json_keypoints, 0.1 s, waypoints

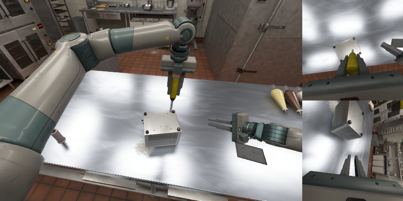R 608 -244 189, 57 59 -57, 64 12 76, 15. L 610 -20 370, 1 0 -100, 0 -100 0, 32. Camera 137 11 756, 71 11 -69, 15 -99 0
{"right": {"points": [539.1, -314.5, 257.7, 596.4, -245.9, 175.7, 618.8, -241.5, 202.6]}, "left": {"points": [608.9, -20.3, 489.8, 610.0, -46.6, 369.9, 609.9, 5.8, 369.8]}}

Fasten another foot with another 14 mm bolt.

{"right": {"points": [532.5, -360.5, 256.6, 595.8, -324.9, 159.4, 615.1, -309.0, 184.2]}, "left": {"points": [597.8, -16.9, 497.9, 598.4, -38.2, 378.0, 598.1, 4.3, 377.9]}}
